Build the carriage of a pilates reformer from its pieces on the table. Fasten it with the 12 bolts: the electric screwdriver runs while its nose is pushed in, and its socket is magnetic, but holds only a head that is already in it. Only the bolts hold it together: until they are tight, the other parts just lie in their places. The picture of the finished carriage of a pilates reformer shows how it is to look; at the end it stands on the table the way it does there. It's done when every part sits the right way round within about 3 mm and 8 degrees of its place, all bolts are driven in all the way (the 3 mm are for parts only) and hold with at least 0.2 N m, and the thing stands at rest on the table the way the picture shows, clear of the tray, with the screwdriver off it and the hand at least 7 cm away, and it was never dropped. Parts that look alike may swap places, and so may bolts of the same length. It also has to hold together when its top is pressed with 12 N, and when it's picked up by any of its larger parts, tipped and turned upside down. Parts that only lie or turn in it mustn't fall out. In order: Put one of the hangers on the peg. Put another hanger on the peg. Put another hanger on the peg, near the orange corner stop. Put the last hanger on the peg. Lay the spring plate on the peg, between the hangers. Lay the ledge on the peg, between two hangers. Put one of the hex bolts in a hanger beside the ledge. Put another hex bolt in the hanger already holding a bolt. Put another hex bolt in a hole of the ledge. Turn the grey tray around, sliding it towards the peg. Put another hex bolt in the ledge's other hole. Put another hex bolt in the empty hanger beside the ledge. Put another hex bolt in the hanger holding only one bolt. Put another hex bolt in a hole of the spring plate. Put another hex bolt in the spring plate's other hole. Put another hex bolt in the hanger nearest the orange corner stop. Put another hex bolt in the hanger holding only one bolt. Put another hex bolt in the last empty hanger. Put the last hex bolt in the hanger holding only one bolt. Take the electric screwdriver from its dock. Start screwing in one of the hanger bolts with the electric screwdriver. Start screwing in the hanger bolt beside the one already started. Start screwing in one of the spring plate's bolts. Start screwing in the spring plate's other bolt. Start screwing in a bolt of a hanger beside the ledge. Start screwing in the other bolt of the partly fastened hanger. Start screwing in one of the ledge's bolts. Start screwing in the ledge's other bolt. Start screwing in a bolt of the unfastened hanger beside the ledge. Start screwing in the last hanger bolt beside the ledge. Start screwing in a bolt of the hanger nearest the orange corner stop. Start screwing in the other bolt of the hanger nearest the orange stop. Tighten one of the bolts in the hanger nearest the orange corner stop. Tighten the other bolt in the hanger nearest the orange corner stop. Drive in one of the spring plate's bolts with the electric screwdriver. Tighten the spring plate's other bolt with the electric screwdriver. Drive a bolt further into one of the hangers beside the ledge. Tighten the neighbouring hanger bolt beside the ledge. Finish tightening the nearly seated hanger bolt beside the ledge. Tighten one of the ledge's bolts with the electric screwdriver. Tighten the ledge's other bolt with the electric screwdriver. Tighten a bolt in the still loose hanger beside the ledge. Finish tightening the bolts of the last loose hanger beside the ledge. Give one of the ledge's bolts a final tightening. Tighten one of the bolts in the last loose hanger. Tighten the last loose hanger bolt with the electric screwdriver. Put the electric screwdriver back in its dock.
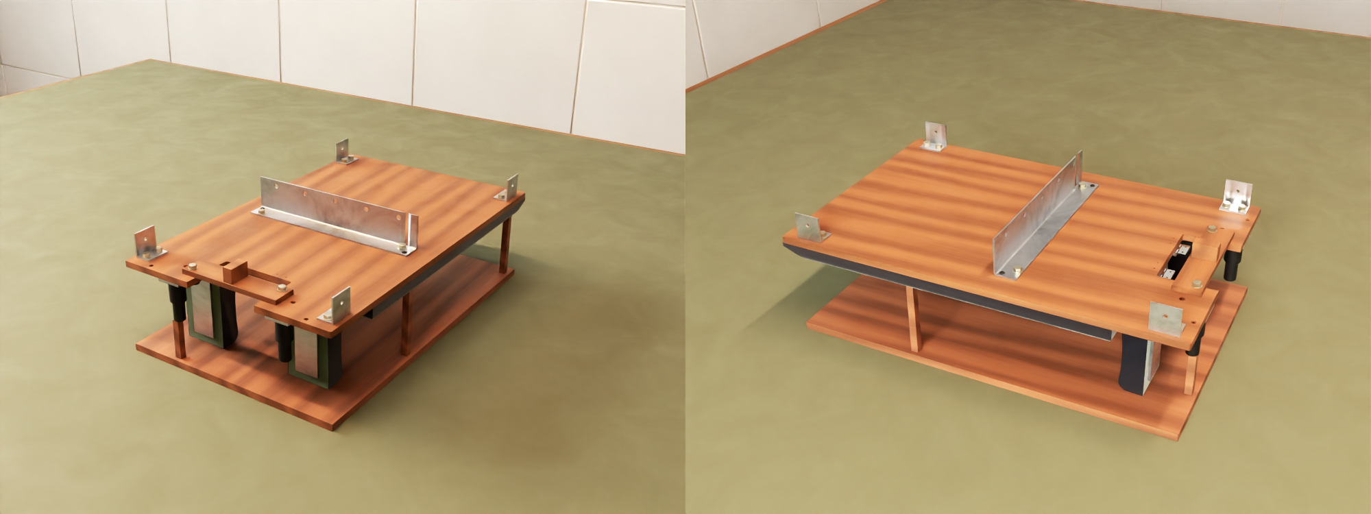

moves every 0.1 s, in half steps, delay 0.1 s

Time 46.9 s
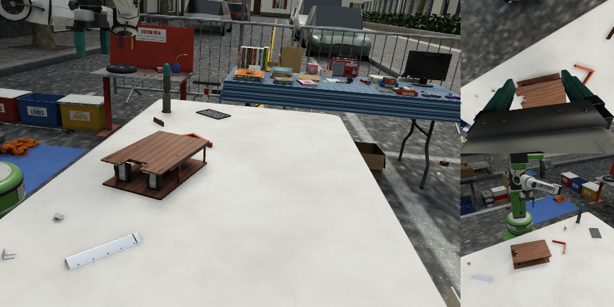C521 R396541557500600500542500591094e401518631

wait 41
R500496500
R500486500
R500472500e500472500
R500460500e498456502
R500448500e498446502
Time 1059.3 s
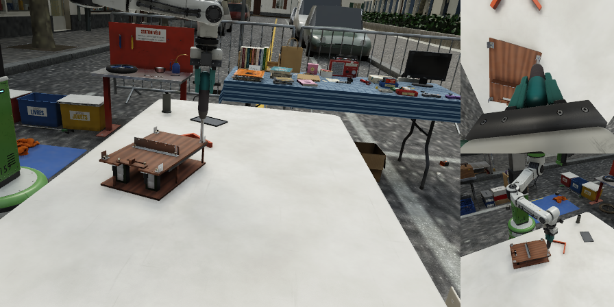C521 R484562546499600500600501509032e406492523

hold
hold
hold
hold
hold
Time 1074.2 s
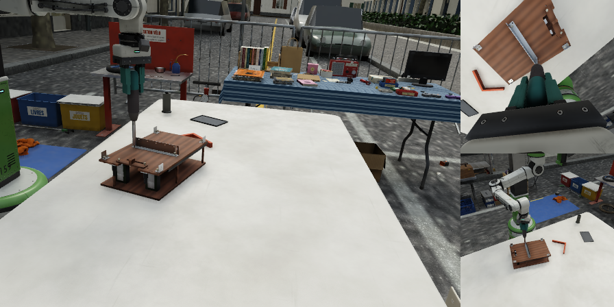C521 R434561524500600500431500428032e351500515

R500496500500438502500
R500492500500470502500
R500492500500518502500
R500494500500562500500e499518504
R500500500500562500500
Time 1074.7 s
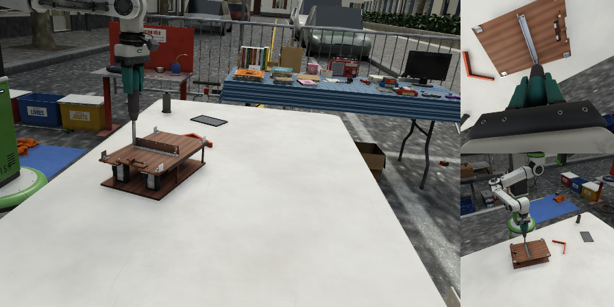C521 R434560524500600500452500412032e352497514

R498502500500530502500
R498502500500482502500
R498500502500438500500
R498498502500438502500
R498498500500470502500
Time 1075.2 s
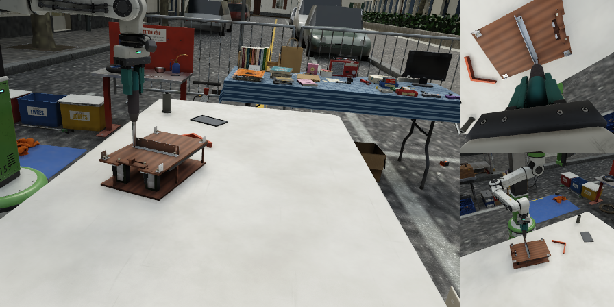C521 R434561524500600500452500412032e352499514

R500498500
hold
hold
hold
hold
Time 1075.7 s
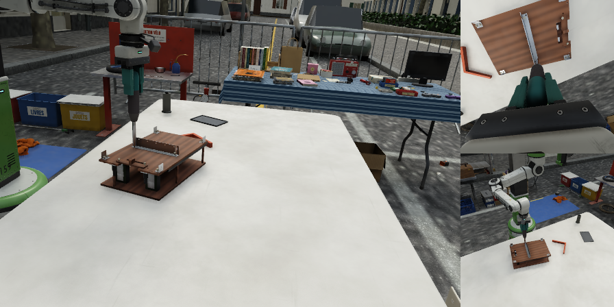C521 R434561524500600500458500409032e352497514

hold
R498498500
hold
hold
hold
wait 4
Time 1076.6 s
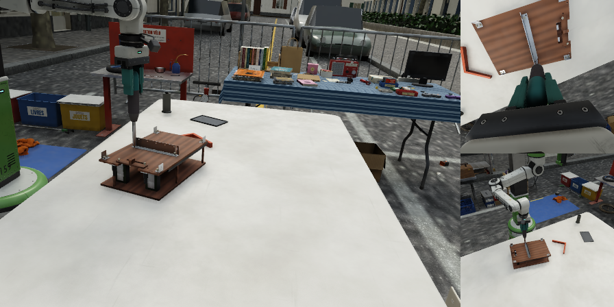C521 R434561524500600500458500409032e352498514

hold
hold
R500500502
R498498502
R498498500
R498498498
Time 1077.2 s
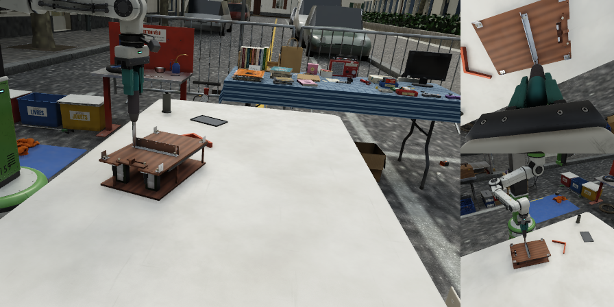C521 R434561524500600500458500409032e352498514

R500498498
R500498498
hold
R502498500
R502498502
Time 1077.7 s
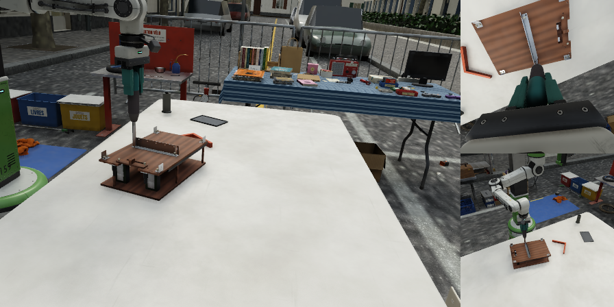C521 R434561524500600500458500409032e352498514

hold
R498498502
R498498502
hold
hold
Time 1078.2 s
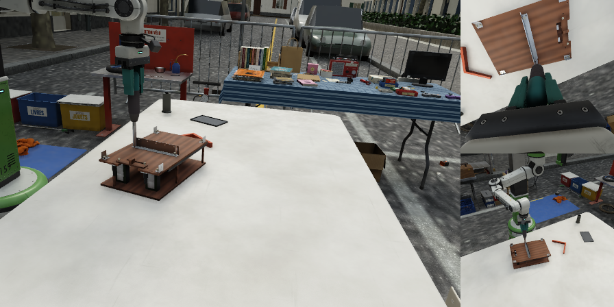C521 R434561524500600500458500409032e352497514

hold
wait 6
R499498496
R497498493
hold
hold
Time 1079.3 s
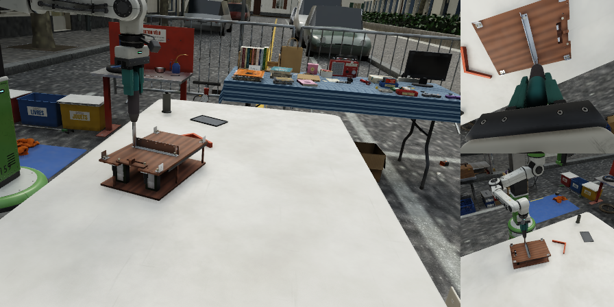C521 R434561524500600501458501409032e352498514

hold
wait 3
R500498502
R501498504
R501498506
hold
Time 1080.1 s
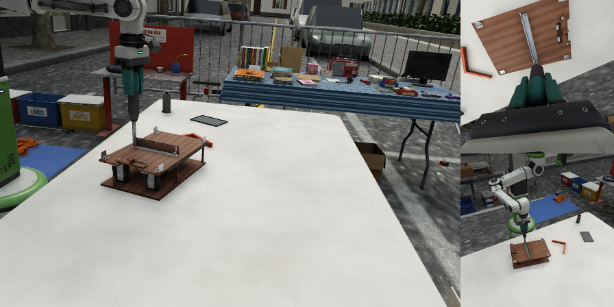C521 R434561524500600500458500409032e352497514

R500498502
hold
hold
hold
hold
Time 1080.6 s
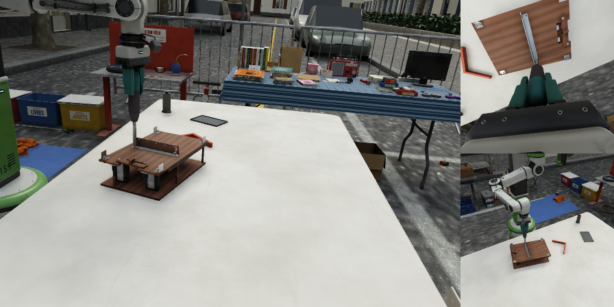C521 R434561524500600500458499409032e353497514

hold
hold
R500500500
hold
hold
R498500502
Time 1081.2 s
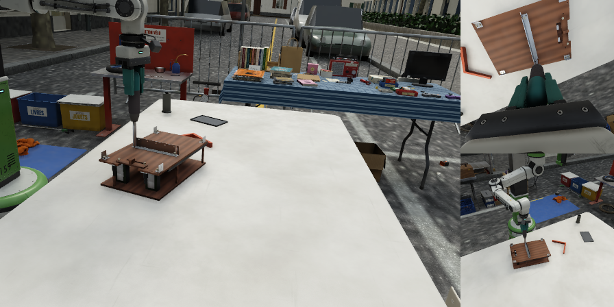C521 R434561524500600500458499409032e353497514

hold
hold
hold
hold
R500498500
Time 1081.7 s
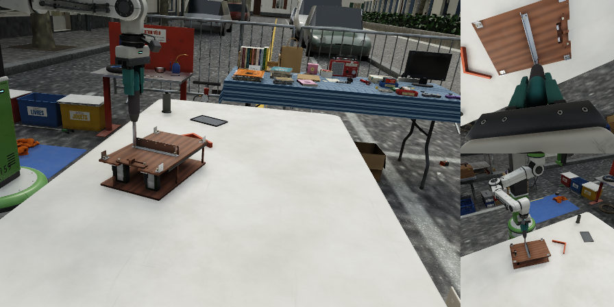C521 R434561524500600499458499409032e352497514

R500496498
hold
R498496500
hold
hold
